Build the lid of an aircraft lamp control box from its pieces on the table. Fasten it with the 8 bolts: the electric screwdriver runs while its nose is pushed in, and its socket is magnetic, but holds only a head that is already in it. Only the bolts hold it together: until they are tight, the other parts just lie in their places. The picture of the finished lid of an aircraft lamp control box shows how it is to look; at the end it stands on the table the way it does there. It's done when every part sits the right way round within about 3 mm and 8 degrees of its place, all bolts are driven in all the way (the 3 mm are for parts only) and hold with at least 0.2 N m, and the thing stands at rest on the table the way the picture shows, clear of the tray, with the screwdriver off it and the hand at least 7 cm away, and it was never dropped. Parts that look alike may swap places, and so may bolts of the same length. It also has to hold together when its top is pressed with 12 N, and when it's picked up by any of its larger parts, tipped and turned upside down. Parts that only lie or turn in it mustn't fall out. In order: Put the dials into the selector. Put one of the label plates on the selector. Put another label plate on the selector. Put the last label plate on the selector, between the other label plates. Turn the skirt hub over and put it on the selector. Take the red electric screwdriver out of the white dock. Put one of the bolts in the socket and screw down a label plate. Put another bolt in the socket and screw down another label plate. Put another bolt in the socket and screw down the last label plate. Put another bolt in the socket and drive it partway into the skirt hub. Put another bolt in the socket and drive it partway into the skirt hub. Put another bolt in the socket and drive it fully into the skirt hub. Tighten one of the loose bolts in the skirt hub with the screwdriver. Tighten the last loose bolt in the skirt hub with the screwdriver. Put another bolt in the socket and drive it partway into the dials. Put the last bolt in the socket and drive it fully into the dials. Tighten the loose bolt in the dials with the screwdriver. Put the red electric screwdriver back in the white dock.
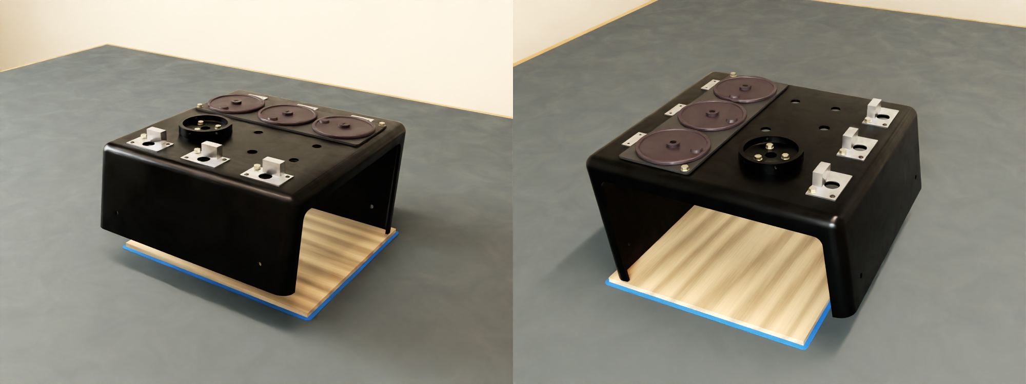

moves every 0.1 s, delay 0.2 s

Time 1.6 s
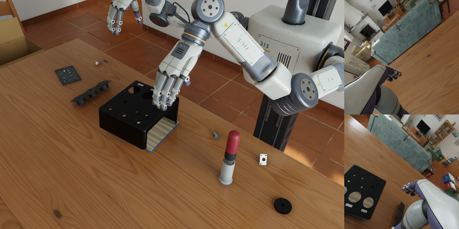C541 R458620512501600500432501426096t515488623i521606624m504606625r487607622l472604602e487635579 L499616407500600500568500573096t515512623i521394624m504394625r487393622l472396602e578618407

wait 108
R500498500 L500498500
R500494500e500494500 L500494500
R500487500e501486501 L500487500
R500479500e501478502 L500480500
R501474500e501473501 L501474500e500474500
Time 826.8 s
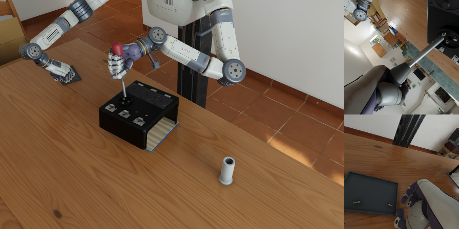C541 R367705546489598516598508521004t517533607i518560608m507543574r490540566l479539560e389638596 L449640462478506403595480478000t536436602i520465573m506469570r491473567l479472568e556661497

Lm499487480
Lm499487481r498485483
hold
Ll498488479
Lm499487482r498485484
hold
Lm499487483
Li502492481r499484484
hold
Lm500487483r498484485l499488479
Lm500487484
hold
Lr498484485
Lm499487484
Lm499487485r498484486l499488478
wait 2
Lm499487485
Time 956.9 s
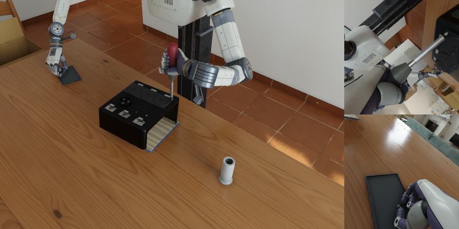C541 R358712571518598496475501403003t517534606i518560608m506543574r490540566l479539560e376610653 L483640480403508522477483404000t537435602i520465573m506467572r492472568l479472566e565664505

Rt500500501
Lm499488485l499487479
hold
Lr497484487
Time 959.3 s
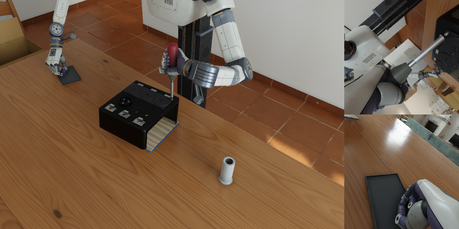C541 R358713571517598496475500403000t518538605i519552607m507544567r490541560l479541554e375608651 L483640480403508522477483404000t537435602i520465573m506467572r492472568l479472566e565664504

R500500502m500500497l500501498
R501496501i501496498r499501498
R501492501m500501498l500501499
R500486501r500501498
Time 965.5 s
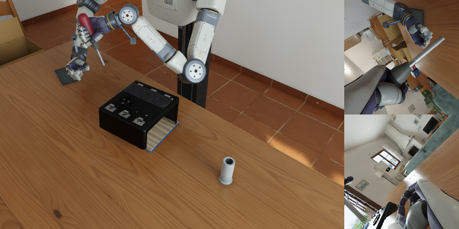C541 R406674519575490435435498424000t518539606i520551607m507545563r490543556l478542551e387647644 L408631501430524432563476426000t537434601i520465572m505467572r492472568l479472566e518661500

R508496494 L484502506497497508500e496504506
R504497496 L493502503e500500499
R503498498 L498502501500499501500e502497494
hold
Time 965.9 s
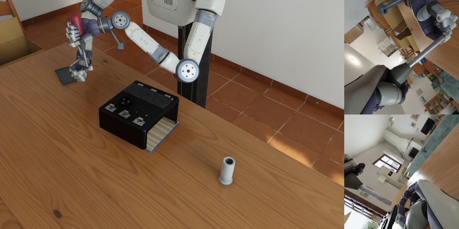C541 R409671515573482434433500426000t518539606i520551607m507545563r490543556l478542551e391653641 L398631505433509427571483432000t537434601i520465572m505467572r492472568l479472566e512665508

R501499500
L500499501
Lt497492496m500488485r497484487
L500499501501501500500
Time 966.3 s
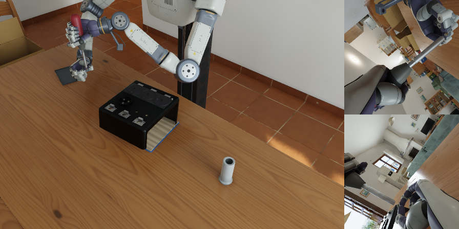C541 R410671515573482434433500426000t518539606i520551607m507545563r490543556l478542551e391654640 L398632505433508426572483433000t537434601i520465572m505467572r492472568l479472566e513665506

hold
hold
Lr498484487
hold
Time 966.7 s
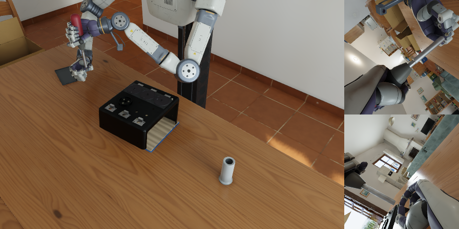C541 R410671515573483434433500426000t518539606i520551607m507545563r490543556l478542551e391653641 L398632505432508427571483432000t537435602i520465572m505467572r491472568l479472566e513664506

Ll499488480
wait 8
Lt497492494
hold
Lm501488484
hold
hold
Lt497493496
hold
hold
Lm500488485r499484487
hold
hold
Lr498484487l498488480
Rt501504499 Lt497494496i502493480m499488484
hold
Rt501504498 Lt497494497
Ll499488480
hold
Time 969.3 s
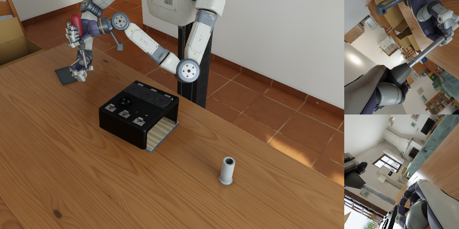C541 R410671515573483434433500426000t518539606i520552607m507545563r490543556l478542551e391653641 L398632505432508427571483432000t536434601i520465572m505467572r492472568l479472566e513665506

hold
hold
hold
Lr497484487
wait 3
Lm500488485
Lr498484487
hold
R501500500500504500500 L501499500501497499500e499499499
R501500500500508500500 L502499499501495499500
R501500501500510500500 L503498499500493500500e496499501
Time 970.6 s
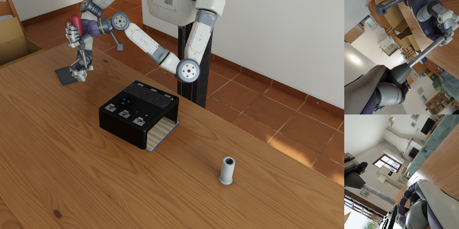C541 R410671515573483433432500426000t518539606i520551607m507545563r490543556l478542551e391653641 L398632505433509427572483432000t537435602i520465572m505467572r491472568l479472566e513665506

R501500502500510500500 L503498499500492500500e495500502
R500500501500507500500 L503498498500492500500e494499501
L502499499501493499500e495498500
L502499499
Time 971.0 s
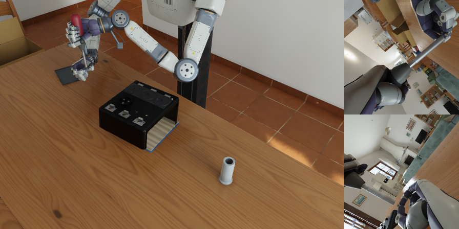C541 R410671515563483425423500436000t518539606i520551607m507545563r490543556l478542551e398660644 L399631504440508420578483440000t537435602i520465572m505467572r491472568l479472566e512664507

hold
hold
Rt501504498
Li501493480
hold
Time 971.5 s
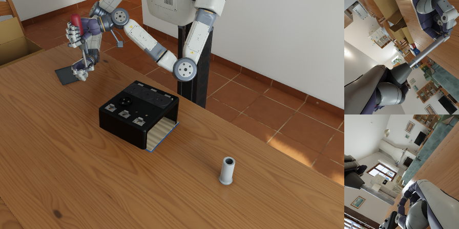C541 R410671514562483424423500437000t518539606i520551607m507545563r490543556l478542551e400662645 L400631503444509418581483443000t537435602i520465572m505467572r491472568l479472566e511664507

hold
Lm501488485
hold
Lr499484487
Ll500487479
hold
Lr498484487
Lm500488484
Li502493480l499488479
hold
Ri500496498 Lt498493496
Lm499488485
Ll499488480
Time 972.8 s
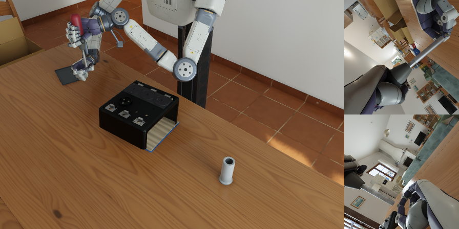C541 R410671514562483424423500437000t518539606i520551607m507545563r490543556l478542551e400662645 L400631503444509418581483443000t536435602i519465572m506467572r492472568l479472566e511664507

hold
hold
hold
Lr497484487l498488480
hold
hold
hold
Lr498484487l499488480
Lt497493495m500488484
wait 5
Lt497494497
hold
hold
Lm501488485
hold
Lr499484487
Rt500504498
hold
Ll499488479
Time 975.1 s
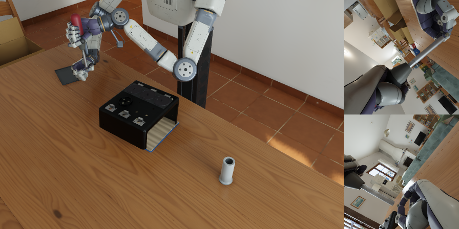C541 R410671514562483424423500437000t518539606i519551608m507545563r490543556l478542551e400662645 L400631503444509418581483443000t537435602i520465572m506467572r492472568l479472566e511664507

L500500500m500488485
L499501500r498484487
L499503500
L499504500i502493479
L500504500m499488484
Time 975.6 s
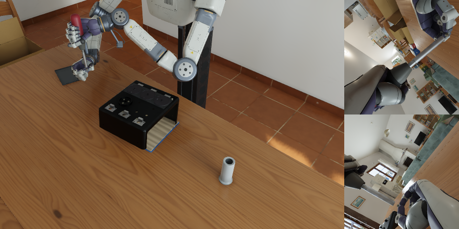C541 R410671514562483424423500437000t518539606i519551608m507545563r490543556l478542551e400662645 L400632503444509418581483443000t537435602i520465572m506467572r492472568l479472566e511664507

L500503500
L500502501
L500502501r497484487
hold
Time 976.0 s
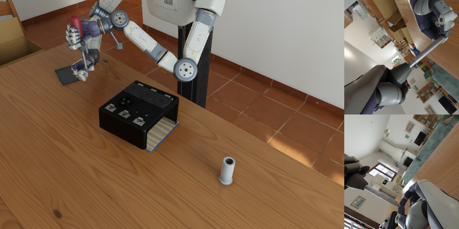C541 R410671514562483424423500437000t518539606i519551608m507545563r490543556l478542551e400662645 L399633503444509418581483443000t537435602i520465572m505467572r492472568l479472566e511664507

L500501500
hold
L501500499l500487480
hold
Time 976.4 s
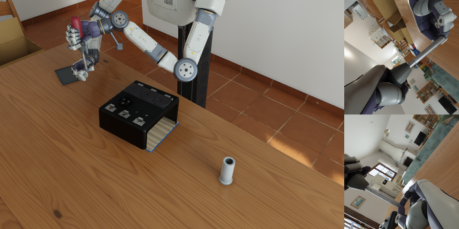C541 R410671514562483424423500437000t518539606i519551608m507545563r490543556l478542551e400662645 L399634503444509418581483443000t537435602i520465572m505467572r491472568l479472566e511665508

L501500501
Lr498484487
L500500503m500488485
L499500502t498494497l499488480
